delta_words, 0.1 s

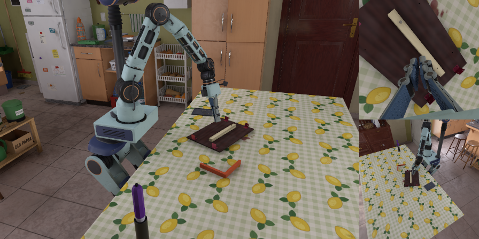R 179 632 1318, 20 95 -25, 35 -31 -88, 5. Base. Camera 726, -1 43 90, 100 3 0

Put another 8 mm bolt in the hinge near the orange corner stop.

R left 1 down 3 near 41 tipaway 1 ccw 6 tipleft 8 close 5 B500500500
